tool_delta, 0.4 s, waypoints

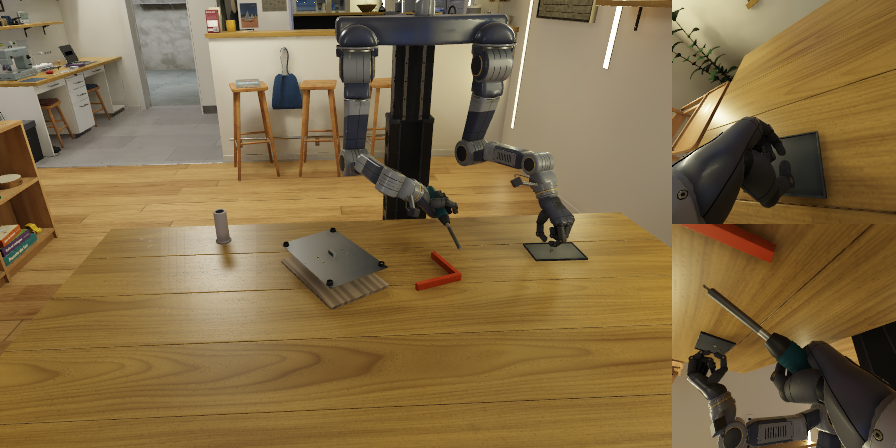R 353 548 1244, 98 -11 14, 5 93 37, 0, tips 35 64 103, 20 38 68, 5 37 68, -10 33 63, -22 31 60. L 601 652 1166, -8 100 -3, -43 0 90, 1, tips 17 -35 106, 18 -59 108, 6 -43 74, -10 -40 66, -22 -39 60. Base. Camera 677, -1 44 90, 100 2 0

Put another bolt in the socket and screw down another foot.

R508450425530536521500t500501499i500506489m500506490r499510489l501509488 L478499497503490469501t500500499i500500500m500500500r500500500l500500500 B500500500
